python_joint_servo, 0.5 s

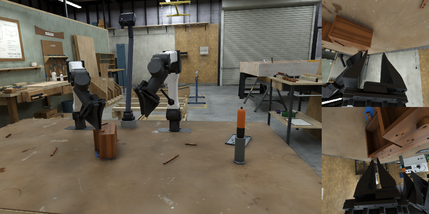R joints 33 29 72 42 68 -26, 463 18 137, 27 62 -74, -92 39 0, 10. L joints 5 -1 95 57 61 -42, 404 215 186, 38 -52 -77, 81 59 0, 40. Camera 1331 450 419, -96 -17 -21, -17 99 -3
right.servo_j([0.580, 0.500, 1.253, 0.740, 1.192, -0.457])
right.gripper.move(0.010)
left.servo_j([0.080, -0.012, 1.661, 0.996, 1.062, -0.729])
left.gripper.move(0.040)

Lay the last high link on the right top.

right.servo_j([0.581, 0.494, 1.296, 0.697, 1.192, -0.447])
right.gripper.move(0.000)
left.servo_j([0.080, -0.011, 1.660, 0.996, 1.061, -0.729])
